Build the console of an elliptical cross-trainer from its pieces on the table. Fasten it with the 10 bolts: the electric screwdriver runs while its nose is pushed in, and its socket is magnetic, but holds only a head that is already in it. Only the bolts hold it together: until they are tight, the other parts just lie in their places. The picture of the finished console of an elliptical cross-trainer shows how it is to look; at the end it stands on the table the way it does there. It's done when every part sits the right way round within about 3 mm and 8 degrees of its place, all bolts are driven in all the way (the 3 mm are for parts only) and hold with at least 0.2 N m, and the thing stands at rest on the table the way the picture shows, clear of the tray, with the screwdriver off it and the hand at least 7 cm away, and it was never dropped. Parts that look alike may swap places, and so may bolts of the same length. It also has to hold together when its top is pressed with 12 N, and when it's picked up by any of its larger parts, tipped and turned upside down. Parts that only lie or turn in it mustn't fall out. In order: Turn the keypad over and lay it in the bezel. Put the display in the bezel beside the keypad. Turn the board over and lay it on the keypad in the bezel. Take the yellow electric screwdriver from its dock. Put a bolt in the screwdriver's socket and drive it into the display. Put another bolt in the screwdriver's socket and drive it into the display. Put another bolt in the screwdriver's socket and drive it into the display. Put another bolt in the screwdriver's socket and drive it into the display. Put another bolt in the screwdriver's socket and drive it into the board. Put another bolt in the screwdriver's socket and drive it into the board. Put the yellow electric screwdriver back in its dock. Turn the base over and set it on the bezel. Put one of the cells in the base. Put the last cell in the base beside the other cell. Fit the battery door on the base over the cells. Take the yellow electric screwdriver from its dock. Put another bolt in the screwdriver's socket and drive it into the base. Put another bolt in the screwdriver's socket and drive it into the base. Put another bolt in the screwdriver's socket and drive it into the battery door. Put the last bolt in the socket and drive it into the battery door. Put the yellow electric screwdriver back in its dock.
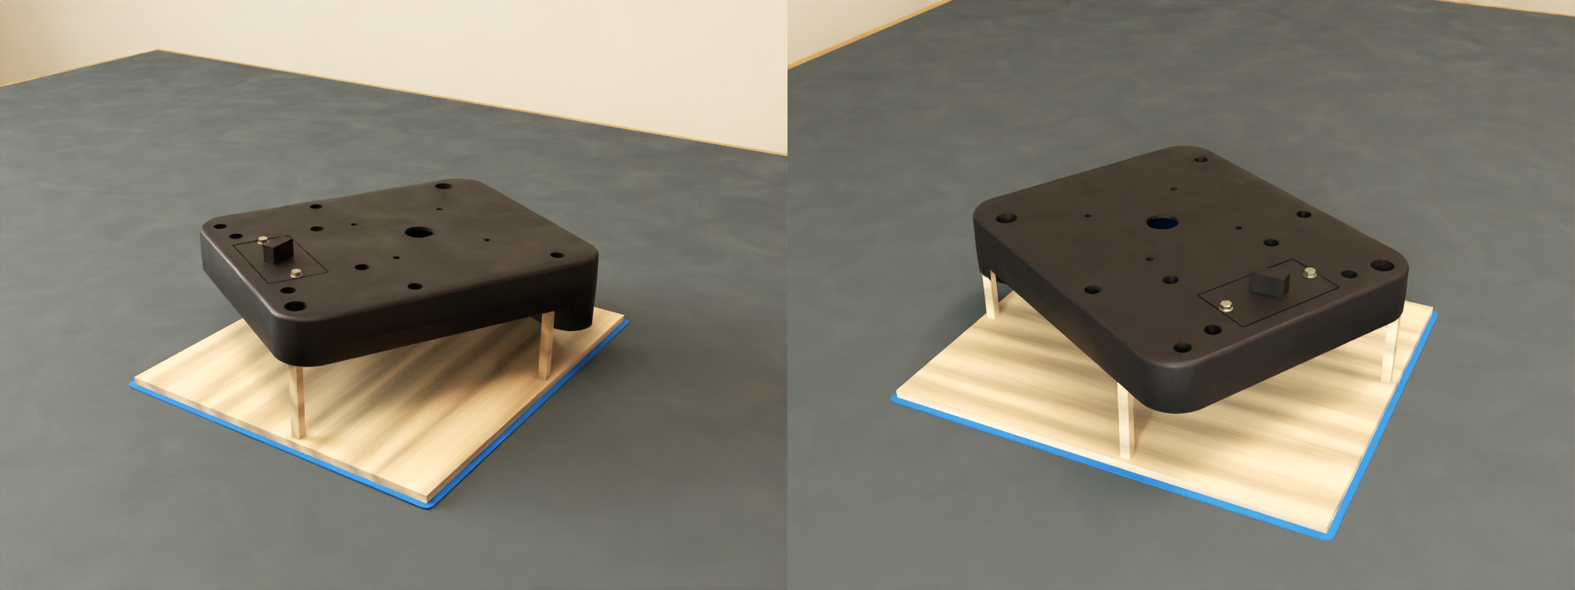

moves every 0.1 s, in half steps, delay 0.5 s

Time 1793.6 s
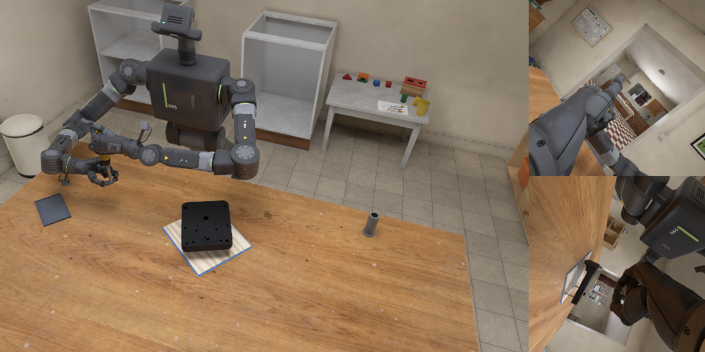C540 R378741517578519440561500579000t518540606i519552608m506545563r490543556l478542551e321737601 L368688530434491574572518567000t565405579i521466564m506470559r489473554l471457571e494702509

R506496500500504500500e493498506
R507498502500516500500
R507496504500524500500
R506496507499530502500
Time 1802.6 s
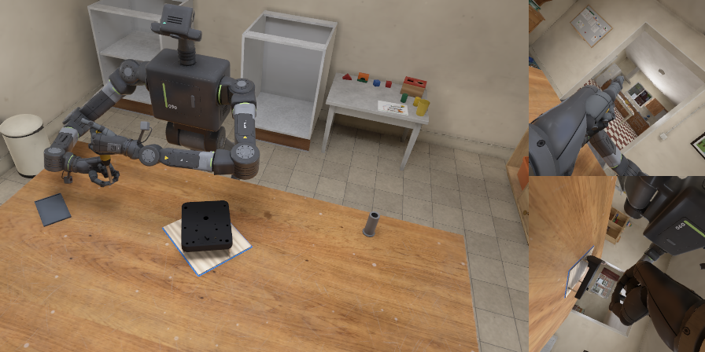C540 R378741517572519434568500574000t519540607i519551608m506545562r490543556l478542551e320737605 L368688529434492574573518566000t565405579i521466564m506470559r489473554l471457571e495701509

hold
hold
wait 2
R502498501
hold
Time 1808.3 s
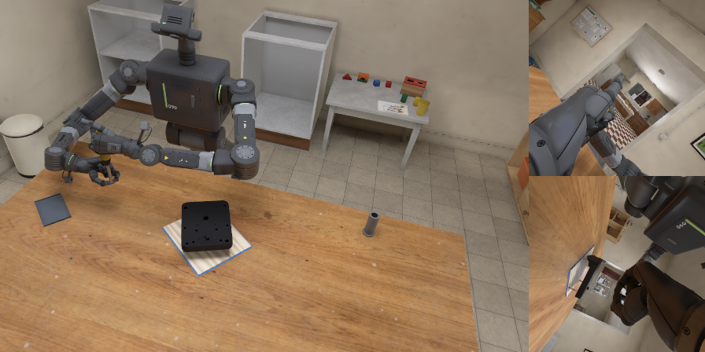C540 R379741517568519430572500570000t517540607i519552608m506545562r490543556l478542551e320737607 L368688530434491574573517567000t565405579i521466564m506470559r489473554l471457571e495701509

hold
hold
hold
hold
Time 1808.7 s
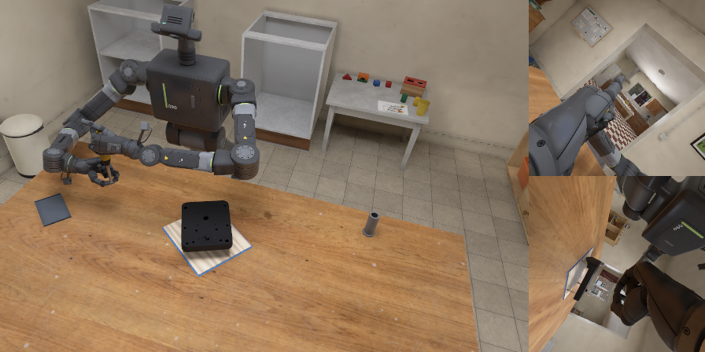C540 R378741517574519436565499576000t517540606i519552609m506545562r490543556l478542551e321737603 L368688529434491574572518567000t565405579i521466564m506470559r489473554l471457571e495701509

R502498501
hold
R502498501499498502500
R501496502499494502500
R497496503500488500500
R496496501500480500500
R499496498500474500500
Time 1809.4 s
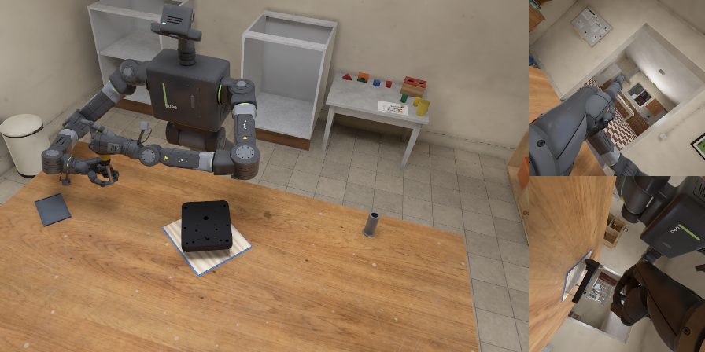C540 R378741517575519437565500576000t517540606i519552608m506545562r490543556l478542551e321737602 L368688529434491574573518567000t565405579i521466564m506470559r489473554l471457571e495701509

R503494495500478500500
R503496497500484500500
R504496499501494502500
R507496502501504502500e495496504
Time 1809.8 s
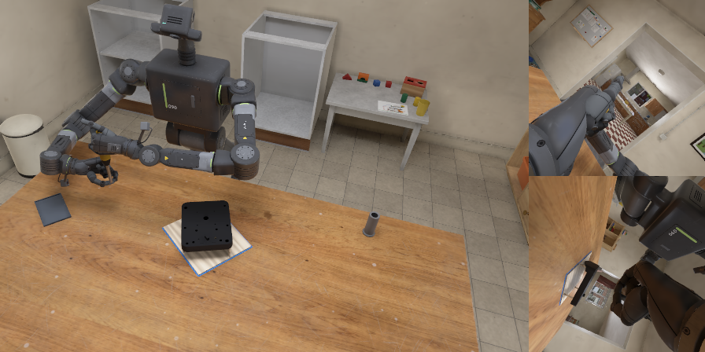C540 R378741517579519442559500581000t517540606i519552609m506545562r490543556l478542551e321736599 L368688529434491574572518567000t565405579i521466564m506470559r489473554l471457571e494702509

R507496504501514502500
R506496505500522500500
R506498505500530500500
R506496507500534500500
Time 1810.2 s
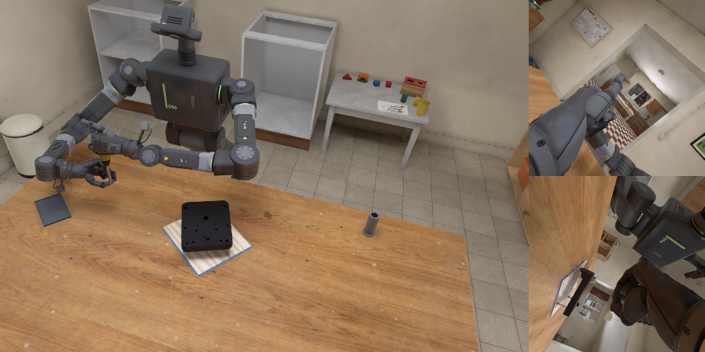C540 R378741516586519452549500587000t517540606i519552608m506545562r490543556l478542551e323736593 L368688529434491574572518567000t565405579i521466564m506470559r489473554l471457571e494701509

R504496507500534500500
R504496507500530500500e488500553
R504498505500524500500i503486490
R501498504500516500500
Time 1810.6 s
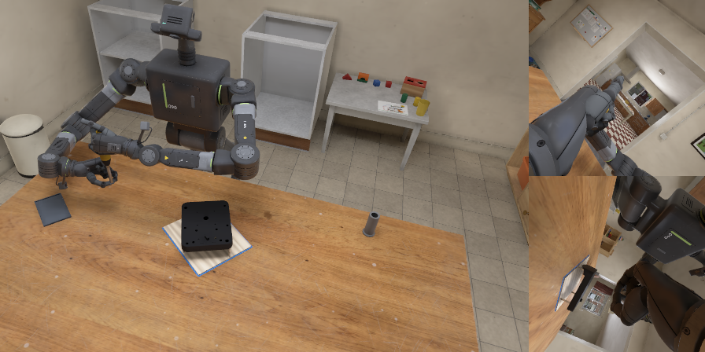C540 R379741516578519441560500580000t517540606i519551608m506545562r490543556l478542551e321736599 L368688529434492574573518566000t565405579i521466564m506470559r489473554l471457571e495701509

R501498504500506500500
R499498502498496501500
R498498501498486501500
R498498499500478500500t502516488
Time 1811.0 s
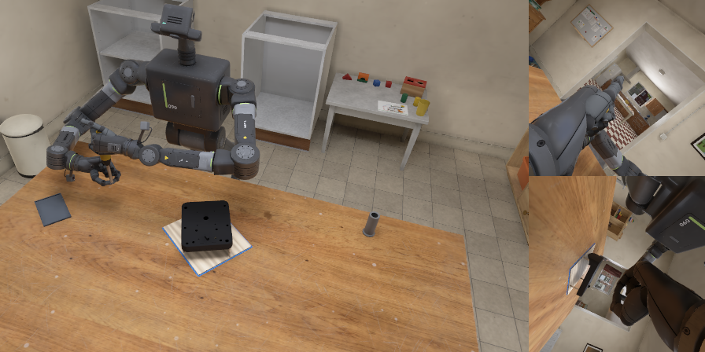C540 R379741517565520426575500566000t518540606i519551608m506545562r490543556l478542551e319737610 L368688529434491574573517567000t565405579i521466564m506470559r489473554l471457571e495701509

R499496498500476500500t502514490i502489492
R501496498500478500500t502511493i502492495m500500501r500500501l501500501
R504498499501486502500t501508495i501495497m500499503r500500502l501500502
Rt501508494i501494496l501499502
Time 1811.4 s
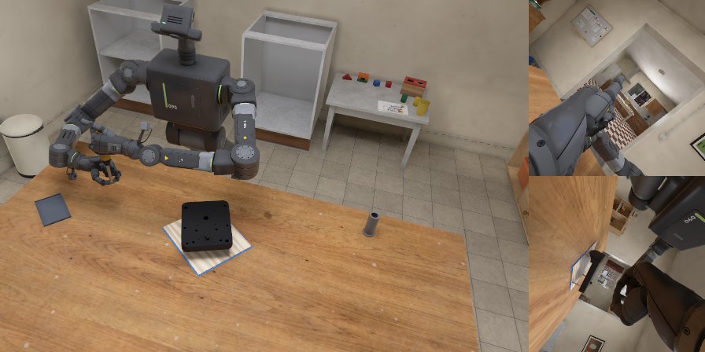C540 R378741517565519427575500567000t518540606i519551608m506545562r490543556l478542551e319737610 L368688529434491574572517567000t565405579i521466564m506470559r489473554l471457571e494702509

Rt501509494i501493496m500500503r500499502l501499502
Rt501509493
R501498502500500500500t501510493i502492495m500500501l500500501
hold
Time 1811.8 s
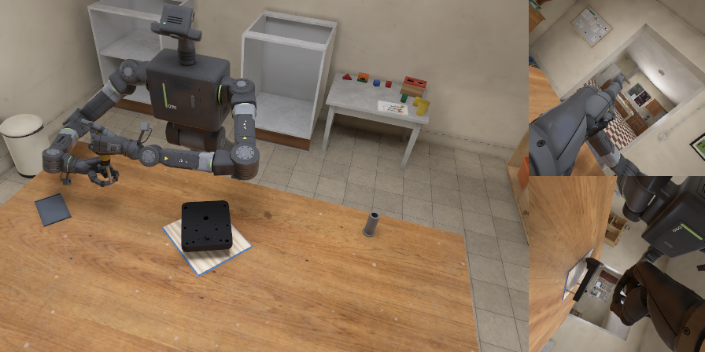C540 R378741517575519436565500576000t518540606i519551608m506545564r490543557l478541552e321737603 L368688529434491574572518567000t565405579i521466564m506470559r489473554l471457571e494702509

Rt501511492i502491494
Ri502490494m500500499l500500499
R502498501500498500500t502512491r500501499
R502498501500492500500t502513491i502489493
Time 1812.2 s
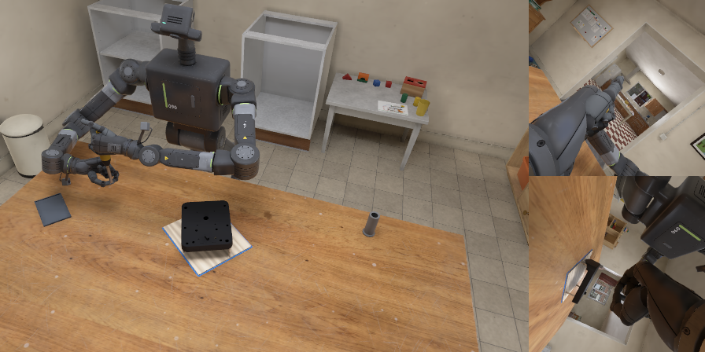C540 R378741517575519437564500577000t518540606i519552608m506544566r490542559l479540554e321737602 L368688529434491574572518567000t565405579i521466564m506470559r489473554l471457571e494701509

R502496499500484500500l500501499
R501496498500476500500t502514490i502488492m500500499
R501494498500474500500r499500499
R502496499500480500500t502515489i502487491
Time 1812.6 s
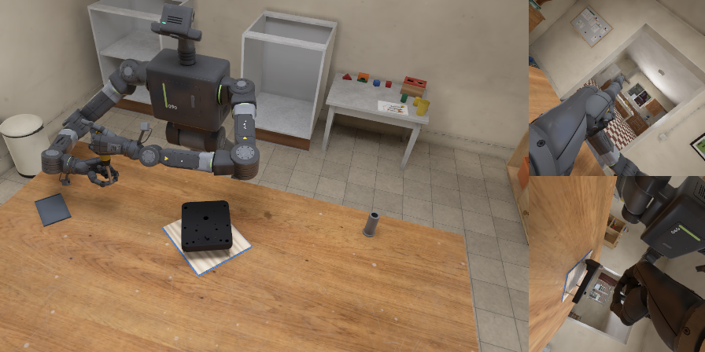C540 R378741517575519437564500577000t518540606i519551608m507544566r490542559l478540553e321737602 L368688529434491574572518567000t565405579i521466564m506470559r489473554l471457571e494702509

Rm500501499r500500499
R503496503501504502500t502516488i502486490l500500499e493496504
R505496503501514502500m500501499r500501499
R503496503500526500500i502486490m500500499
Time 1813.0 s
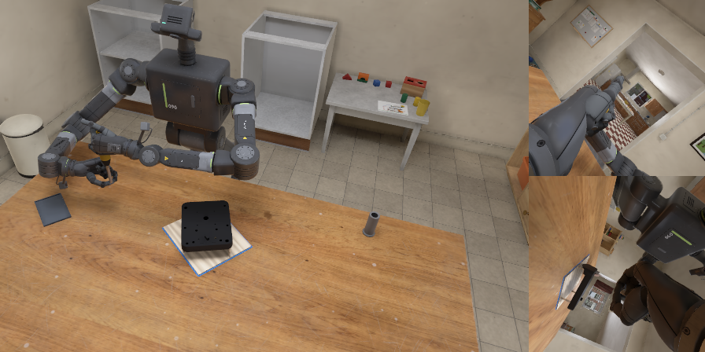C540 R378741517583519448553500585000t518540606i520551608m507544565r490542558l478541552e323736595 L368688529434491574572518567000t565405579i521466564m506470559r489473554l471457571e494702509

R503496503498532501500
R504498505498536501500r500500499
R504498505500536500500e486502560
R503498503500530500500
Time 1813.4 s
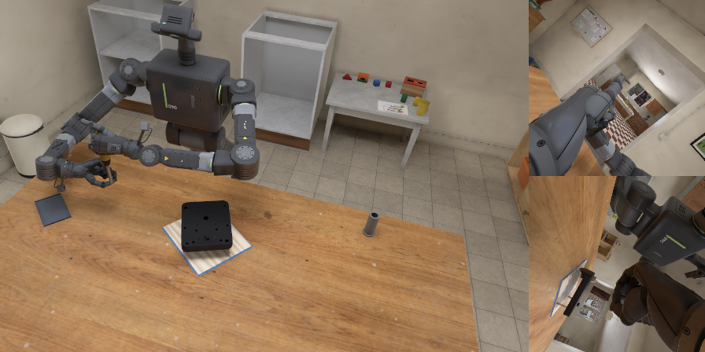C540 R379741517583520448553500585000t518540606i520551608m507545564r490543557l478541551e322735595 L368688529434491574572518567000t565405579i521466564m506470559r489473554l471457571e494702509

R502496501500522500500
R502496501500510500500
R502496501500498500500
R500496500500484500500t502514491i503486489
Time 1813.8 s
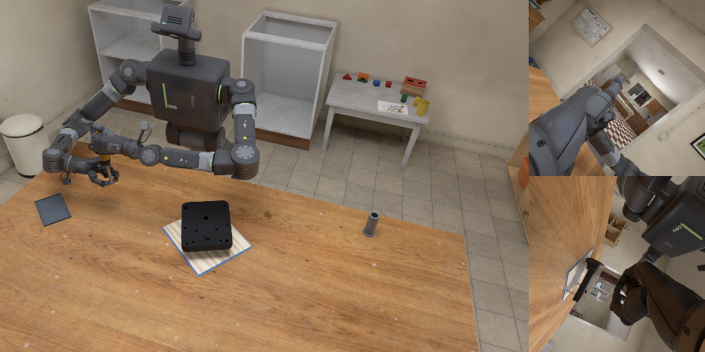C540 R378741517570519431571500571000t518541606i520551608m507545563r490543556l478541551e320737607 L368688529434491574573518567000t565405579i521466564m506470559r489473554l471457571e495701509

R500496500500476500500i503485489
R502496499500474500500t502515490
R502496501500478500500
R502498501t502514491
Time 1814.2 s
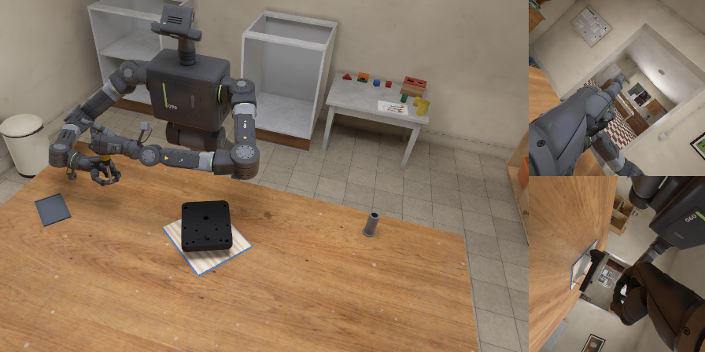C540 R378741517563519425576500564000t518541605i520551608m507545563r490543556l478541551e319737611 L368688529434491575573518566000t565405579i521466564m506470559r489473554l471457571e495701509

Ri503487490
Ri503487491
R502498501t502513492i503488491
Ri503488492m500500501r500500501
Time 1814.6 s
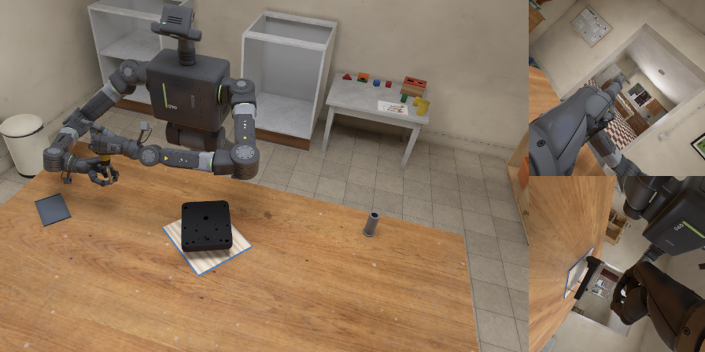C540 R378741517574519436566500575000t518542605i519550607m507545563r490543556l478541551e320737603 L368688529434491574573518567000t565405579i521466564m506470559r489473554l471457571e495701509

Rt501512493i502489492l501500501
Rt501511493
Rt501510494i502491493m500500501
R502500501t501509495i502491494m500499502r500499501l500500501
R504508501t501509494
R504518501i502491493
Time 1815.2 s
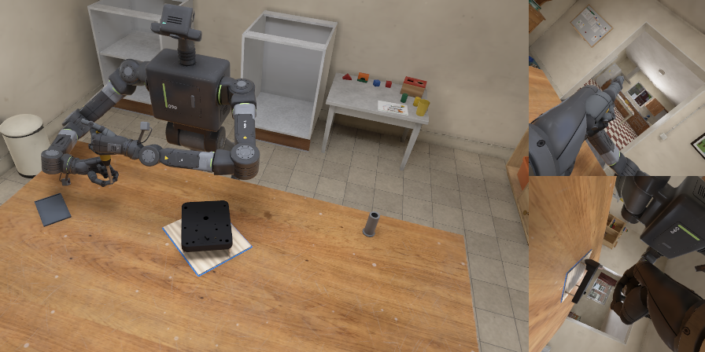C540 R378741517575519437564500577000t518543606i519550608m507545563r490543557l478541551e321737602 L368688529434491574573518567000t565405579i521466564m506470559r489473554l471457571e495701509

R504522501
R502518501l501499501
R502510501t501510494i502490493
hold
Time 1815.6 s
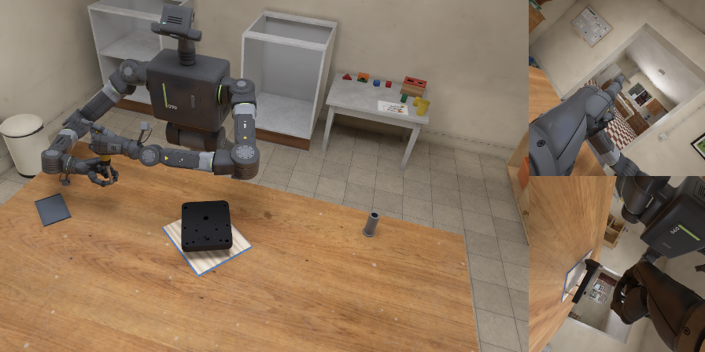C540 R378741517575519437564500576000t518543606i519550608m507544565r490542558l478541552e321737602 L368688529434491574573517567000t565405579i521466564m506470559r489473554l471457571e495701509

hold
Rt501509495i502491494
hold
hold
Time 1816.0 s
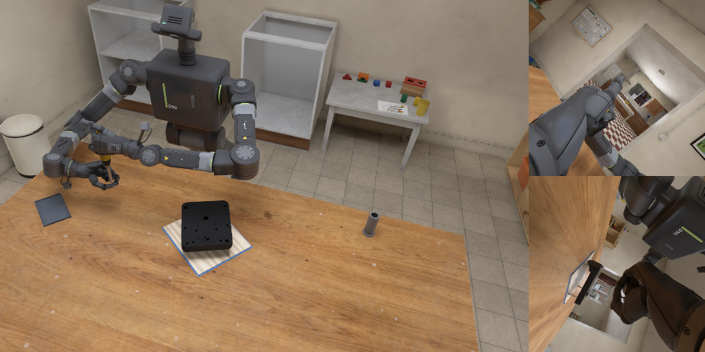C540 R378745517575519437564500577000t518543606i520550608m507544566r490542558l479541553e322738603 L368688529434491574573517567000t565405579i521466564m506470559r489473554l471457571e495702509

Rt501508495i502492494m500500501r500500501
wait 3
Rt501509495
hold
hold
Rt501508495
hold
hold
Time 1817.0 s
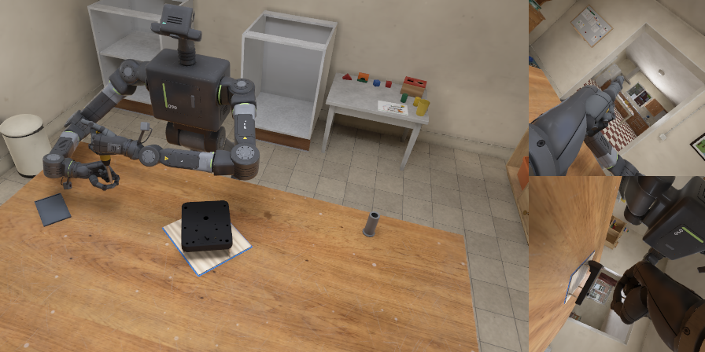C540 R378745517575519437564500577000t518543606i519550608m507544566r490542559l479540553e322738603 L368688529434491574572518567000t565405579i521466564m506470559r489473554l471457571e494702509

hold
hold
hold
hold
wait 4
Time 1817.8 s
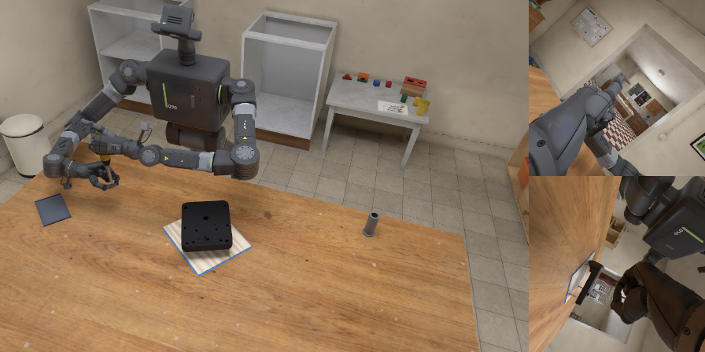C540 R378745517575519437564500577000t518543606i519550608m507544566r490542559l479540553e322738603 L368688529434491574572518567000t565405579i521466564m506470559r489473554l471457571e494702509

hold
hold
hold
hold
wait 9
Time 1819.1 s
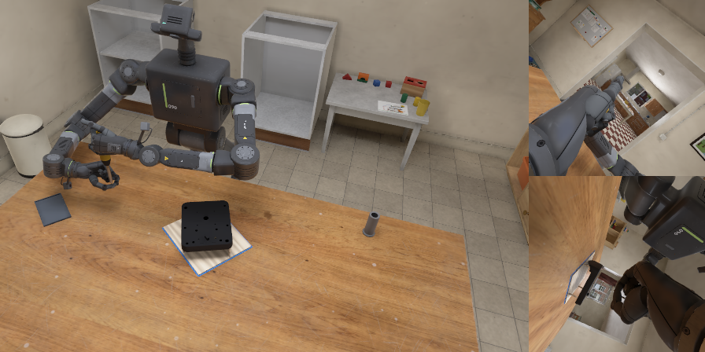C540 R378745517575519437564500577000t518543606i519550608m507544566r490542559l479540553e322738603 L368688529434491574572518567000t565405579i521466564m506470559r489473554l471457571e494702509

hold
hold
hold
hold
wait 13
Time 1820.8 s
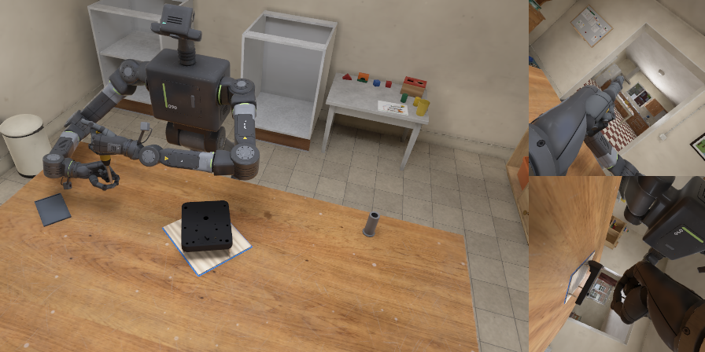C540 R378745517575519437564500577000t518543606i519550608m507544566r490542559l479540553e322738603 L368688529434491574572518567000t565405579i521466564m506470559r489473554l471457571e494702509

hold
hold
hold
hold
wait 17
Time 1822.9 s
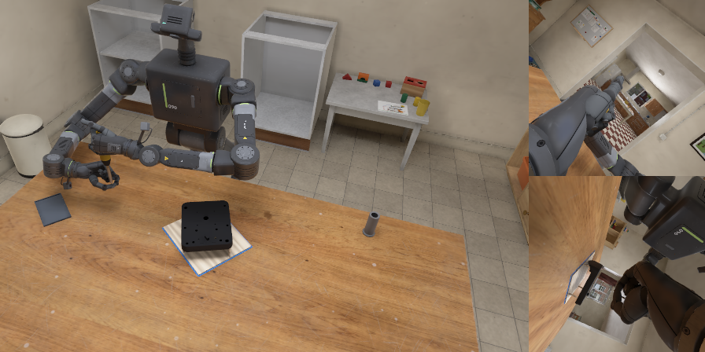C540 R378745517575519437564500577000t518543606i519550608m507544566r490542559l479540553e322738603 L368688529434491574572518567000t565405579i521466564m506470559r489473554l471457571e494702509

hold
hold
hold
hold
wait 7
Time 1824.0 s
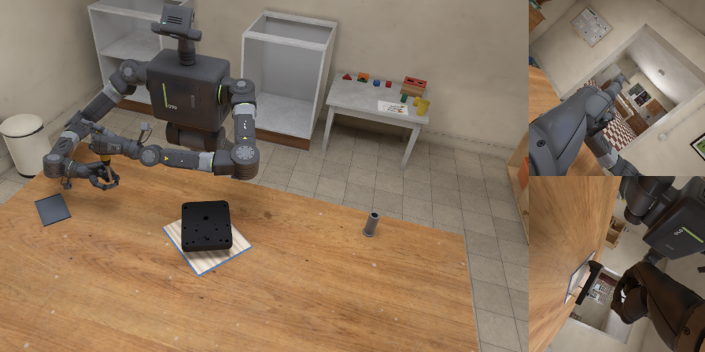C540 R378745517575519437564500577000t518543606i519550608m507544566r490542559l479540553e322738603 L368688529434491574572518567000t565405579i521466564m506470559r489473554l471457571e494702509

hold
hold
hold
hold
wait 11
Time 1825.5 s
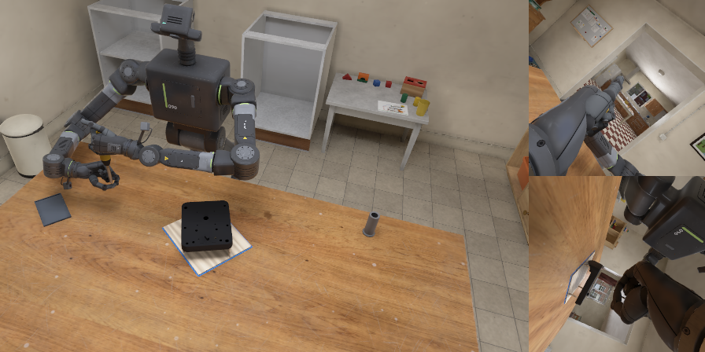C540 R378745517575519437564500577000t518543606i519550608m507544566r490542559l479540553e322738603 L368688529434491574572518567000t565405579i521466564m506470559r489473554l471457571e494702509

hold
hold
hold
hold
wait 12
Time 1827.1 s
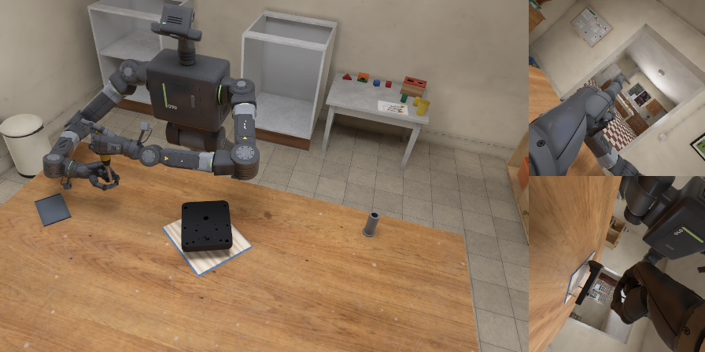C540 R378745517575519437564500577000t518543606i519550608m507544566r490542559l479540553e322738603 L368688529434491574572518567000t565405579i521466564m506470559r489473554l471457571e494702509

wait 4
R502496501
Rt501506496i502494495m500500501r500500501l500500501
Rt500499498i500501498m500499503r500500502l500500502
Rt499492501i499508500m500500506l501498503
Rt499490502i498510501m500500506r500498504l501498503
R502496501t500492502i498507501m500500505r500498504l500499503
Rt500496500
Ri499501500r500500502
Rl500500501
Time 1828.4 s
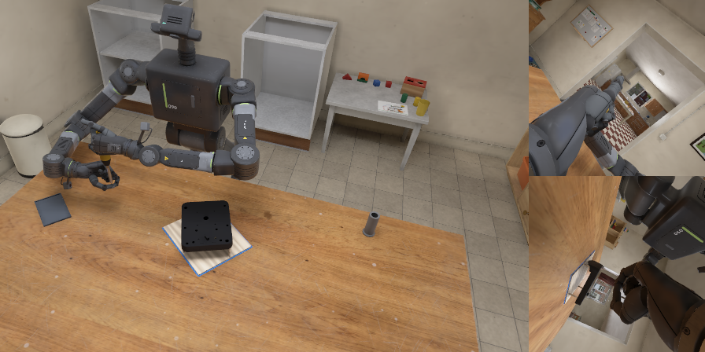C540 R379745517575519437564500577000t518542605i521552607m507543568r490542561l479540555e322738603 L368688529434491574572518567000t565405579i521466564m506470559r489473554l471457571e494702509

Rr500500501
hold
R501504502e496496499 L504488501
R499514504 L506474500
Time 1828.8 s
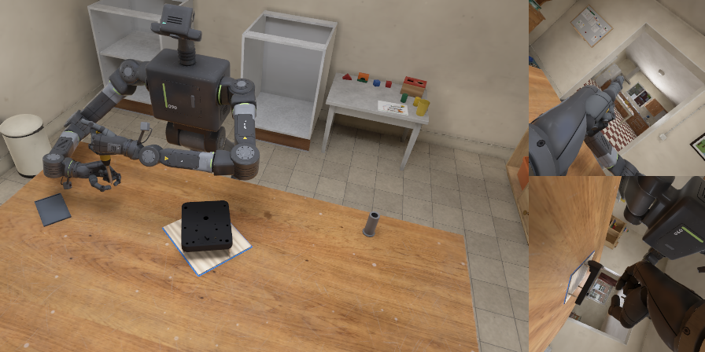C540 R379745517575519437564500577004t518533606i518560608m507543575r490540565l479539558e322738603 L368688529434491574572518567000t565405579i521466564m506470559r489473554l471457571e494702509

R487516514 L517456493500494500500
R473508529e500508529 L535444484502484499500
R467500528510506505500 L557438473506474498500
R475498515524514512500 L573436466508468498500e556570528
R486498496534520517500 L584444461509466495500e559560531
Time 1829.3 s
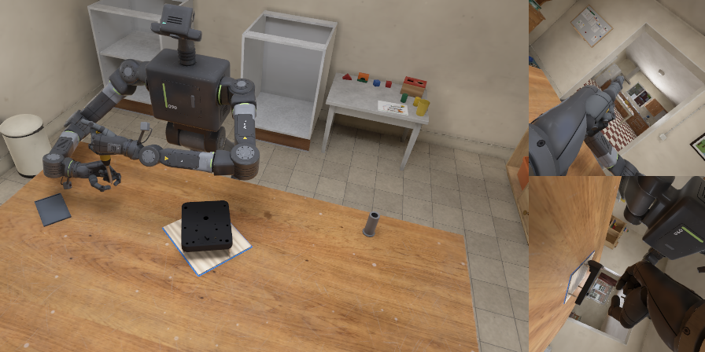C540 R378746517575519437564500577004t518533606i518560608m507543575r490540566l479539559e321738603 L369687529434491574572517567000t565405579i521466564m506470559r489473554l471457571e495701509

R496498485539522520500 L590452453510466493500
R500500479541522519500 L596462449512470490500
R502500479541524519500 L598470449511476488500e592466521
R502500479541524519500 L598480449511484488500
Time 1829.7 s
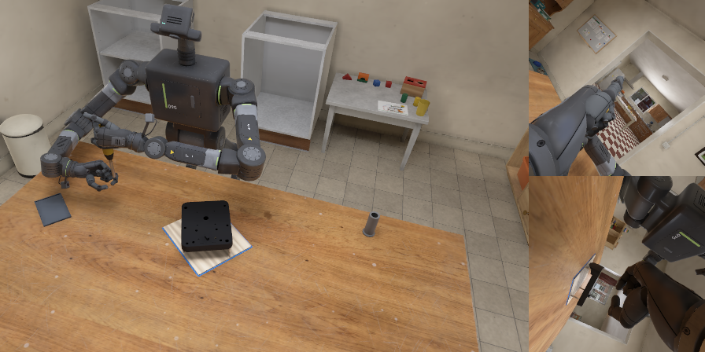C540 R373748521573523436566498575004t518533606i518560608m507543575r490540566l479539559e319737608 L375677525426489566564515575000t565405579i521466564m506470559r489473554l471457571e503708512

R503500480539524520500 L598490449509488489500e611420532
R501500483534520515500 L583500455508494491500
R500500487524516512500 L561504466
R500500492517510508500 L539504476501500496500
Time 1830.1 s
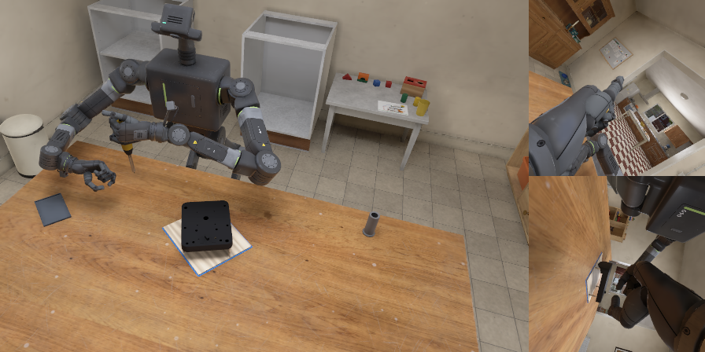C540 R371749518560548436577489563004t518533606i518560608m507543575r490540566l479539559e316732606 L392669515413489547547506588000t565405579i521466564m506470559r489473554l471457571e517711517

R500500492515508508500 L532506482499502496500
R500500492514508506500 L532506482
R500500492517510508500 L538508479499500498500
R502500491519512509500 L543514475
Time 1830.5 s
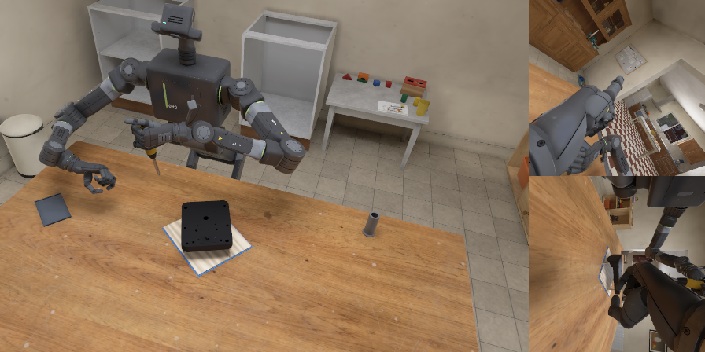C540 R371750514544569443587484547004t518533606i518560608m507543575r490540566l479539559e315728601 L409668505409491540541497591000t565405579i521466564m506470559r489473554l471457571e535698523

R502500487522512510500 L550522473499504498500
R502498485524514512500 L556526469496506499500
R501500481531518514500 L565536465492508502500
R502502479536522517500 L572548460489508505500
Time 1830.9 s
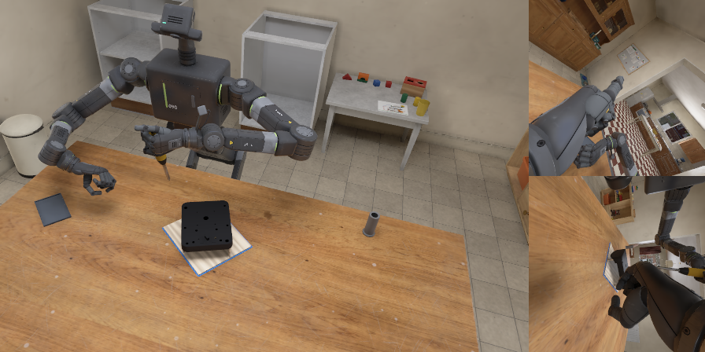C540 R370751512537577448590484540004t518533606i518560608m507543575r490540566l479539559e315726597 L415670500409492541541497591000t565405579i521466564m506470559r489473554l471457571e542690528

R502504477539522518500 L576562459486508510500
R500504477539522520500 L574570462482508511500
R498502478537520519500 L565574466481506512500
R499502482532518516500 L554572470482506509500
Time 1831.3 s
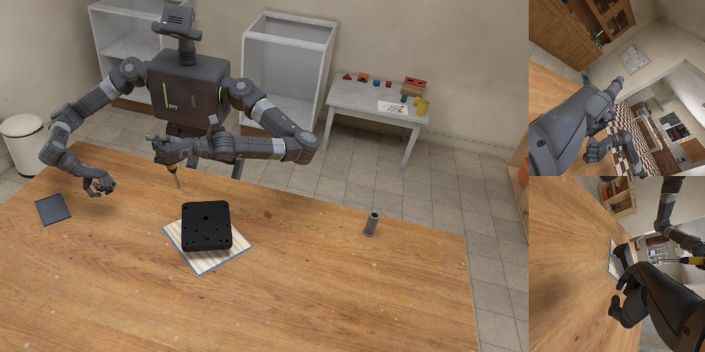C540 R370752510527587458594485530004t518533606i518560608m507543575r490540566l479539559e316724591 L425675494410493542543497590000t565405579i521466564m506470559r489473554l471457571e544705533

R500502485525516514500 L536566479488504508500e462568519
R501502489520514511500 L517556487491504505500
R500500492515510508500 L505546494
R500500494512506505500 L499532498
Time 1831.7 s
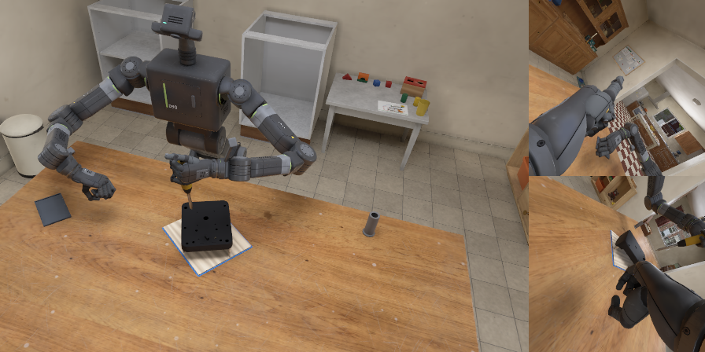C540 R370753506511597479599491512004t518533606i518560608m507543575r490540566l479539559e319720580 L440688486412491547546508588000t565405579i521466564m506470559r489473554l471457571e542723541

R499500498507504502500 L499516502
R500498500
hold
hold
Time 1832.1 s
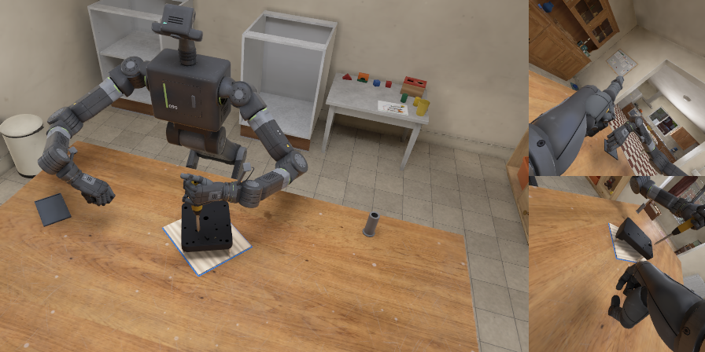C540 R369754503501600496600499501004t518533606i518560608m507543575r490540566l479539559e323717573 L447701482414490550548517586000t565405579i521466564m506470559r489473554l471457571e536734544

L499496502
hold
hold
hold
